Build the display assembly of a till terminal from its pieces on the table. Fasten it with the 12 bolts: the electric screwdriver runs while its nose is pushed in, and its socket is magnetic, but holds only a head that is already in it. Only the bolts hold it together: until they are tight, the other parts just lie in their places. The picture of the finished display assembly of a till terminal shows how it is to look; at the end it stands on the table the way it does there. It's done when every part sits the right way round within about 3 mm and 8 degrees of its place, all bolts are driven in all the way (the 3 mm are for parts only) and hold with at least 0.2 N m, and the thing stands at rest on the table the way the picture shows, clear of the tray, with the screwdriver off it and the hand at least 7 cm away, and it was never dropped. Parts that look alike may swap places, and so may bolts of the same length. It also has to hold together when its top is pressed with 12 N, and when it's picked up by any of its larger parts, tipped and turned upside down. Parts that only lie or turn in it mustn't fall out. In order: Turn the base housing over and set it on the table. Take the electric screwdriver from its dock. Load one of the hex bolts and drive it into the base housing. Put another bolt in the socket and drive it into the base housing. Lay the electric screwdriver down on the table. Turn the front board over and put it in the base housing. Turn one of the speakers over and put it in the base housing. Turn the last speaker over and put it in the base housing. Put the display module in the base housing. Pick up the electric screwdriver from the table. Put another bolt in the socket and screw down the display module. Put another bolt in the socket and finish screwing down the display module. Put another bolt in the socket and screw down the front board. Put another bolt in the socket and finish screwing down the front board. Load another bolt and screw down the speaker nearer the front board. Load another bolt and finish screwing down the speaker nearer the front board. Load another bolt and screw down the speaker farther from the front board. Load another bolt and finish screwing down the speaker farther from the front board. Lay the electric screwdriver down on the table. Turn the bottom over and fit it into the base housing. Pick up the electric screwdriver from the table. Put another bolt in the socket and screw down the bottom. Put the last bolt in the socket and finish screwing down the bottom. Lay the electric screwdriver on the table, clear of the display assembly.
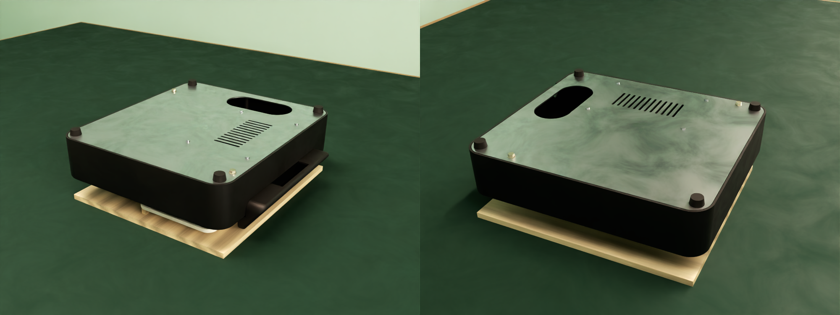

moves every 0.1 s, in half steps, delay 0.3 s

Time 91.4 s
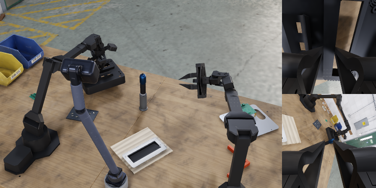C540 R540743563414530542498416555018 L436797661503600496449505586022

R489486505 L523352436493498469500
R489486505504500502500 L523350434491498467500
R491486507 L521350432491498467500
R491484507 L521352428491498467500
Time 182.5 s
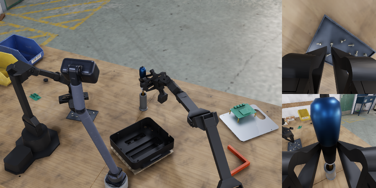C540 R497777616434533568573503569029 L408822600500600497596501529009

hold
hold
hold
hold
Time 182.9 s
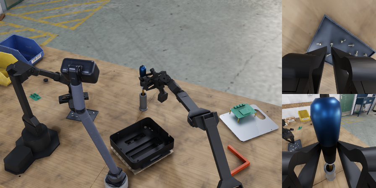C540 R497775616434532568573502569029 L408822600500600497596501529009

hold
hold
hold
hold
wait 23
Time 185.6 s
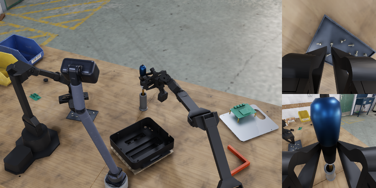C540 R497774616434532569573502569029 L408822600500600497596501529009

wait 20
R503408492
R505404492
R505400492
R505396490
R505390488516500506500
R505384488
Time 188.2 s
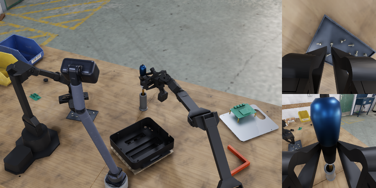C540 R498774616435532569573502568029 L408822600500600497596501529009

R505384488
R505384488
R505384488
R505382486
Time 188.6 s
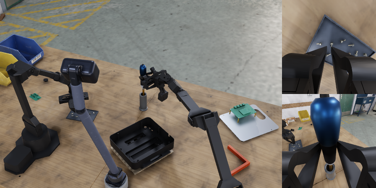C540 R498773615435533568573502569029 L408822600500600497596501529009

R505382486
R505384486
R505386486
R505386486
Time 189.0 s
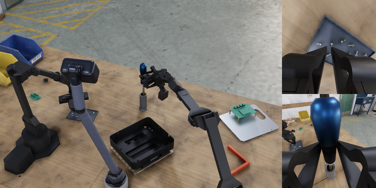C540 R498771615435533568573502568029 L408822600500600497596501529009

R505384486
R505384486
R505384486
R508384485
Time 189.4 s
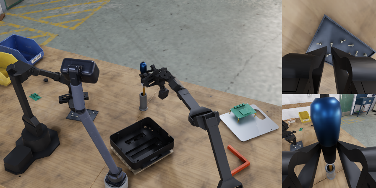C540 R498769614435533568573502568029 L408822600500600497596501529009

R506384484
R506384484
R506386484
R506386483
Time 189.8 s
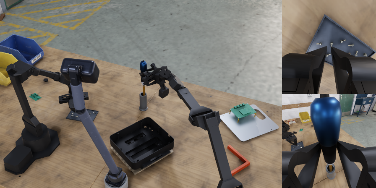C540 R498767614435533568573502569029 L408822600500600497596501529009

R506386483
R506384483
R506386483
R506386483
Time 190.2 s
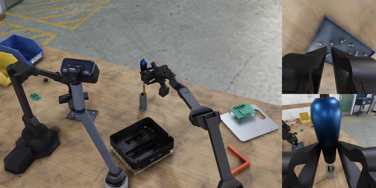C540 R499764613435532568573502568029 L408822600500600497596501529009

R508386481
R508384481
R508386481
R508390481
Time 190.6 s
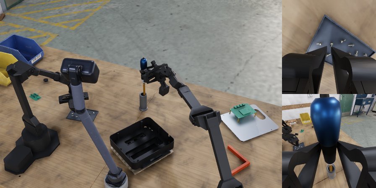C540 R499762612435533568573502568029 L408822600500600497596501529009

R508390481
R508388481
R508390481
hold
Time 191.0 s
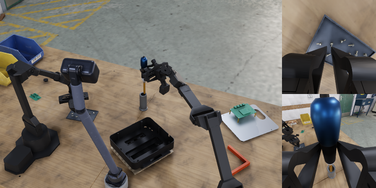C540 R499760612435532568573502569029 L408822600500600497596501529009

hold
hold
hold
hold
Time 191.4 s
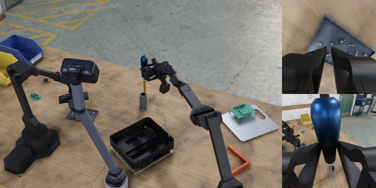C540 R499758611435532568573502569029 L408822600500600497596501529009

hold
hold
hold
hold
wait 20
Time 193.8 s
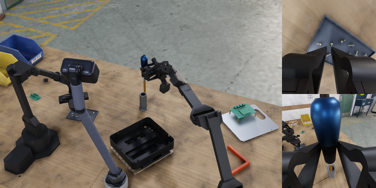C540 R499757611435532568573502569029 L408822600500600497596501529009

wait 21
R509406487
R513404487
R521400488
R529398489
R535394490
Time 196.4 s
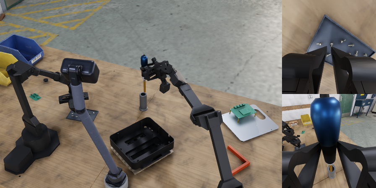C540 R499757611434532568573502569029 L408822600500600497596501529009

R539392490
R539394490
R537398488
R535404490
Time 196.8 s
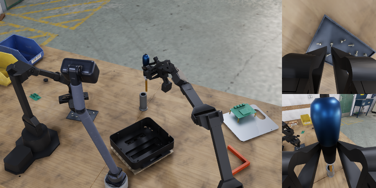C540 R502756611435532568573502569029 L408822600500600497596501529009

R531416495
R528430499
R524442500
R522452502
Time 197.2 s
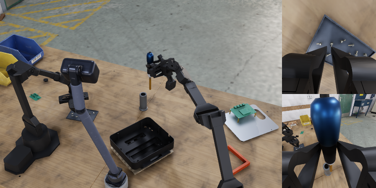C540 R507754612435532569573502569029 L408822600500600497596501529009

R520460500
R518464500
R520468500
R520466500
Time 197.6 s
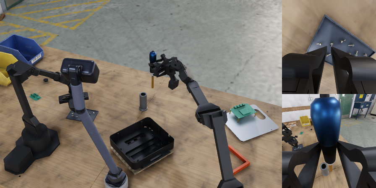C540 R510753613434530569572500569029 L408822600500600497596501529009

R518466500
R516466500
R512466497
R510468497
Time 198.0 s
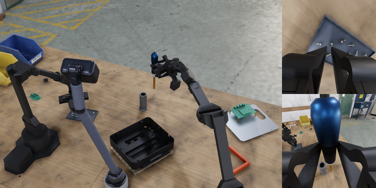C540 R512755614434529569572500569029 L408822600500600497596501529009

R510470497
R512472497
R512472499
R514472499
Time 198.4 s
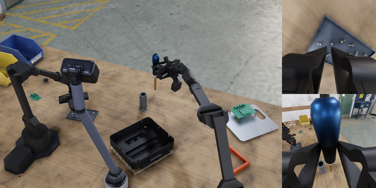C540 R513758615434529569572501569029 L408822600500600497596501529009

R514474499
R514476499
R514476499
R512476499
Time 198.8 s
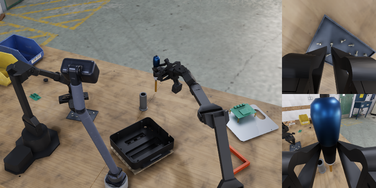C540 R514761615434529569572500569029 L408822600500600497596501529009

R512478499
R512478499
R512480499
R514480499
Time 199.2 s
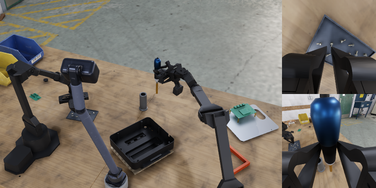C540 R516764615434529569572500569029 L408822600500600497596501529009

R514480499
R514480499
R514480501
R514482499
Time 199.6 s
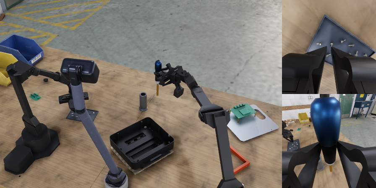C540 R517768615434529569572500569029 L408822600500600497596501529009

R514482499
R512482499
hold
hold
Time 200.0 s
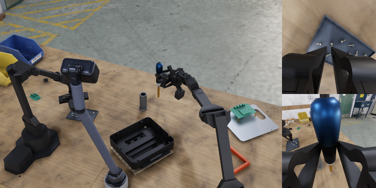C540 R518771615434529569572500569029 L408822600500600497596501529009

hold
hold
hold
hold
hold
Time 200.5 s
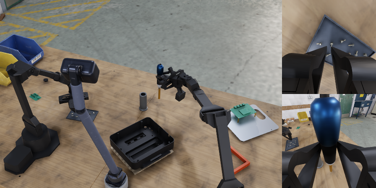C540 R519773615434528569572500569029 L408822600500600497596501529009

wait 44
R504456498
R505428494512500505500
R507398491514500505500
R506382483516498506500
R504366476516496504500
R501352468518494504500
R500352462518494504500
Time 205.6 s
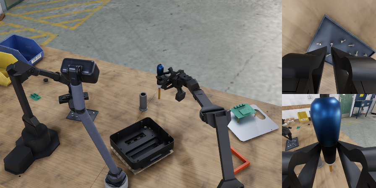C540 R519773615434529569572501569029 L408822600500600497596501529009

R499352456518492504500
R499352452516490504500
R498358443514488503500
R496358439514488503500
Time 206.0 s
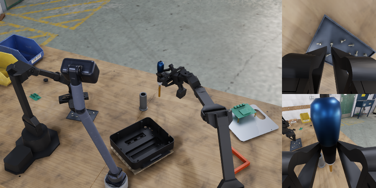C540 R519765612432529567571501571029 L408822600500600497596501529009

R499356434516488504500
R499358430514488503500
R499364428514486503500
R502372426512486503500
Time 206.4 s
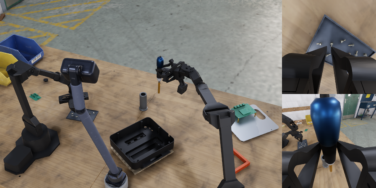C540 R518755606428528563566501575029 L408822600500600497596501529009

R502376424512486501500
R504380422512486503500
R502382420512484503500
R502388422512484503500
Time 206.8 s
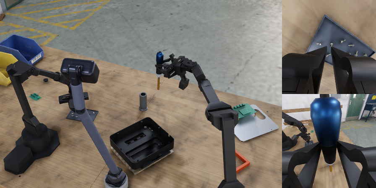C540 R517743597423527558560500580029 L408822600500600497596501529009

R502394424510484503500
R501400428512486503500
R501404432512486503500
R501410436514486503500
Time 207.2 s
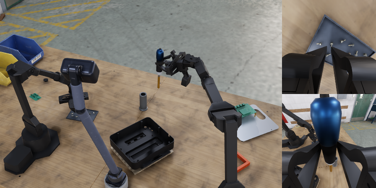C540 R516734588418527551553499585029 L408822600500600497596501529009

R500432446512486505500
R498454458510488505500
R497482472508488505500
R496506481504490504500
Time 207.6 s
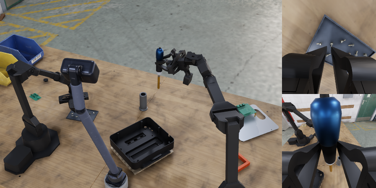C540 R515729580415528544546500589029 L408822600500600497596501529009

R497514488504492504500
R499520494502492504500
R498520496502494504500
R498518496502494504500
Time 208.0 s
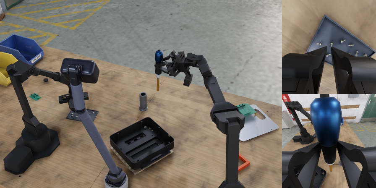C540 R514730577412528538539499592029 L408822600500600497596501529009

R496510496
R496500496
R496490496
hold
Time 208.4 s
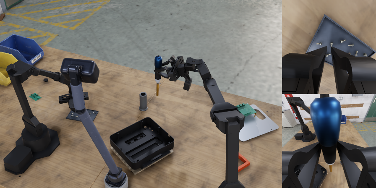C540 R514737577410528534536499593029 L408822600500600497596501529009

hold
hold
hold
hold
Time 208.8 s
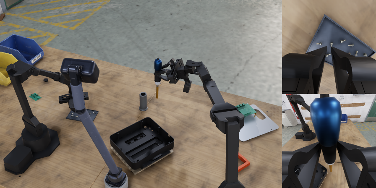C540 R513740577410528533535500594029 L408822600500600497596501529009

hold
hold
hold
hold
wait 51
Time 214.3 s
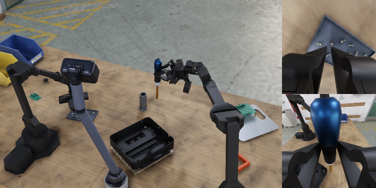C540 R513740577410528533535500594029 L408822600500600497596501529009

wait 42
R499470494 L505496507
R499462490 L511504511502504498500
R499456488 L515512514502506496500
R499454486 L515514514502506498500
L511510511
L507510507502502498500
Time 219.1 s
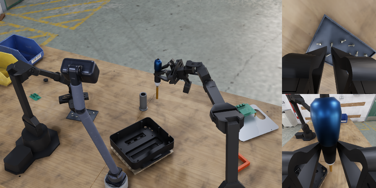C540 R513740577410529533535501594029 L408823600500600496596501528009

L504508504
hold
hold
hold
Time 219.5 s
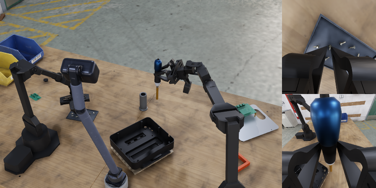C540 R513741577410529533535502594029 L409826600500600496596501527008

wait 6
L500504502500500500491
hold
hold
R501476494506500503500 L504494504502498498505
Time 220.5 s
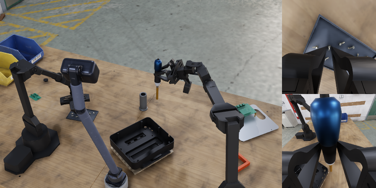C540 R513741577410529533535502594029 L409826601500600497596501526009

hold
hold
hold
hold
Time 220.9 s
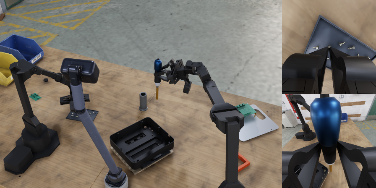C540 R513741577410529533535502594029 L409826601500600497597501526003

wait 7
L504494504502500498506
R501476494
L504494504504500496500
hold
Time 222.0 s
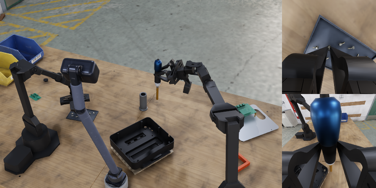C540 R513741577410529533535502594029 L409826601500600497596501526004

L504488504
L505476507
L505466507
L507462507
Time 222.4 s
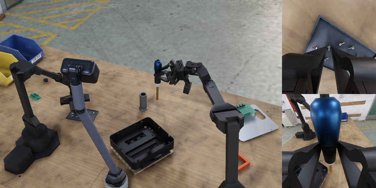C540 R513742577410529533535502594029 L409826601501600497596500526011

L509466511
L509474511
hold
hold
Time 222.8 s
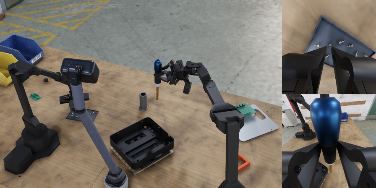C540 R513742577410530533535502594029 L408823600500600497596501526010

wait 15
L505498507502502498500
L502512504502506500500
L500518504
L498518502500506500500
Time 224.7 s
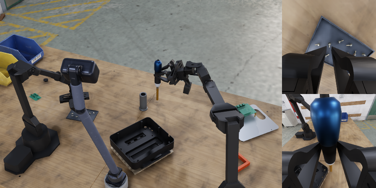C540 R513742577410530533535502594029 L409822600500600497596501526010

L498514500
L498510500
hold
hold
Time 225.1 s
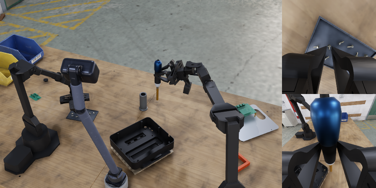C540 R513742577410530533535502594029 L409825601500600497597501523010

hold
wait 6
L500502502500500500490
hold
hold
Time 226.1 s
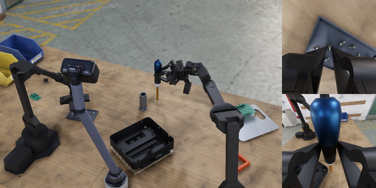C540 R513742577410530533535502594029 L408826601500600497597501523010

hold
hold
hold
hold
hold
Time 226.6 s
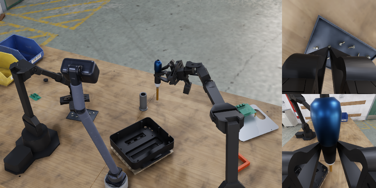C540 R513742577410530533535502594029 L409826601500600497597501523002

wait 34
R498464496 L502488502502498498500
R498454498 L505460507502498496500
R496444500508500503500 L517438508501490494500
R494440497510500503500 L538430506495474489500
R494450495510498503500 L556440500487452485500
R495462491 L573456491478434484500
R495470489 L590464485470418483500
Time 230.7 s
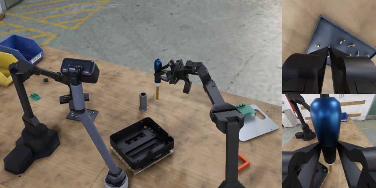C540 R513740577410529533535502594029 L409823600500600496597501524002

R497472492 L601468480462408482500
L611464479455400483500
L614460482449400485500
L616456484445400488500
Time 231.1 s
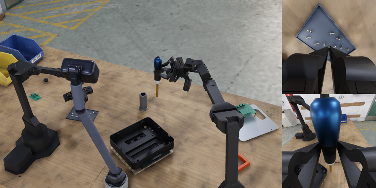C540 R513738577410529533535500594029 L418816599510599486583500556002

L614454484441402492500
L612452481436404495500
L612452481430408497500
L612450481428412499500
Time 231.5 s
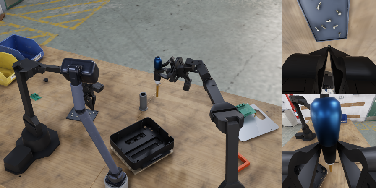C540 R513738577410529533535500594029 L434812594528591471539517591002

L614450484423416502500
L616450484419420504500
L616450484415424505500
L614452484411428507500
